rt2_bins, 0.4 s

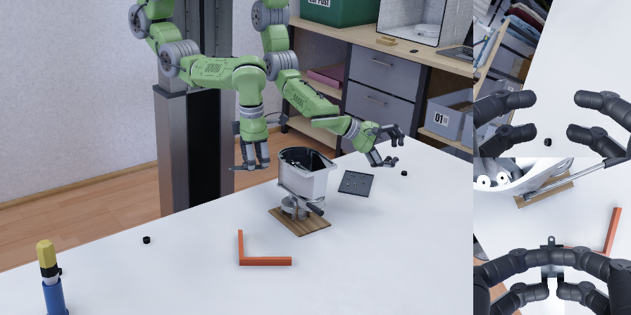R 438 -152 964, 2 10 -99, 92 -40 -2, 0, tips 18 -7 130, 18 4 130, -18 10 128, -18 -10 129. L 533 305 919, 52 73 -44, 24 -62 -74, 34, tips 18 27 132, 18 -22 130, -18 -22 130, -18 22 130. Base. Camera 1395 -890 1597, -73 52 -45, 57 82 1

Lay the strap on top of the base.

0 99 188 159 133 120 160 255 128 128 128 128 128 128 128 128 128 128 128 128 158 181 96 128 106 81 187 128 126 127 128 125 129 128 125 129 128 131 129 128 128 128
